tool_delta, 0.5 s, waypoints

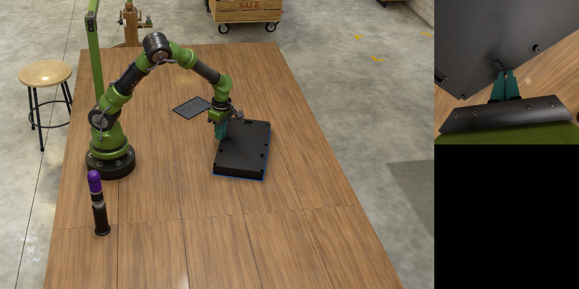R 42 1088 1474, 0 100 0, -57 0 -82, 6. Camera 1902, 2 61 79, 100 -3 0

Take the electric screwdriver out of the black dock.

R500500500500500500515
